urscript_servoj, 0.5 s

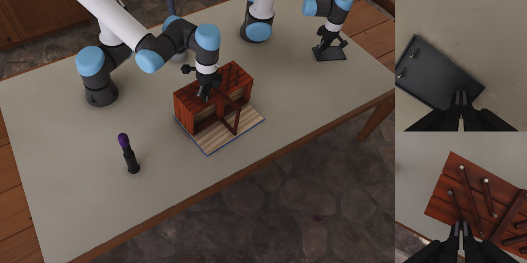R joints 24 2 110 112 90 171, 443 -104 204, 0 0 -100, -54 84 0, 5. L joints -55 1 144 145 90 138, 358 613 29, 0 0 -100, 23 -97 0, 2. Camera 1093 -509 1119, -48 27 -83, 49 87 0
servoj([0.4134, 0.0275, 1.9197, 1.9529, 1.5641, 2.9791]) # right
rq_move(240) # right
servoj([-0.9628, 0.0123, 2.5136, 2.5274, 1.5633, 2.4093]) # left
rq_move(250) # left

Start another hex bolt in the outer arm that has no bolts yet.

servoj([0.4134, 0.0232, 1.9122, 1.9430, 1.5640, 2.9850]) # right
rq_move(195) # right
servoj([-0.9628, 0.0009, 2.5098, 2.5122, 1.5633, 2.4093]) # left
rq_move(254) # left
